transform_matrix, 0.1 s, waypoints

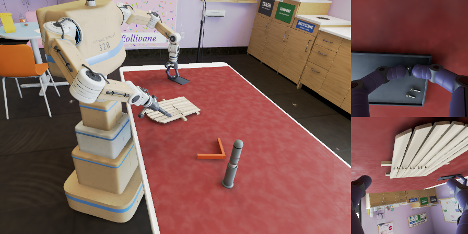R 392 -57 107, 24 72 -65, -87 45 18, 110, tips 0 -64 146, 0 63 147. L 293 544 2, 0 0 -100, -92 38 0, 7, tips 0 12 130, 0 -12 131. Base. Camera 693 -1058 758, -18 81 -56, 97 25 6
right matrix: -0.427 -0.872 0.239 0.392 -0.521 0.453 0.724 -0.057 -0.739 0.185 -0.648 0.107; gripper: 0.110; thumb: 0.000 -0.064 0.146; index: 0.000 0.063 0.147
left matrix: -0.385 -0.923 0.003 0.293 -0.923 0.385 0.004 0.544 -0.005 -0.001 -1.000 0.002; gripper: 0.007; thumb: 0.000 0.012 0.130; index: 0.000 -0.012 0.131
base: 0.000 0.000 0.000

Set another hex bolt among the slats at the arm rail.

right matrix: -0.424 -0.873 0.241 0.392 -0.520 0.453 0.724 -0.058 -0.741 0.182 -0.646 0.107
left matrix: -0.385 -0.923 0.003 0.293 -0.923 0.385 0.004 0.544 -0.005 -0.001 -1.000 0.003; gripper: 0.006; thumb: 0.000 0.010 0.130; index: 0.000 -0.009 0.131
base: 0.000 0.000 -0.001
